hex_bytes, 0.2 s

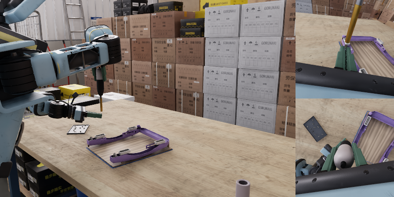R -237 200 1376, 6 98 20, 94 1 -33, 35. L -251 388 1370, 95 23 23, 24 0 -97, 2. Base. Camera 514, 0 22 98, 100 2 0

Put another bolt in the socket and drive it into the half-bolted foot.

7F280483A800800800FFF8058057FC800800800FEF800800800
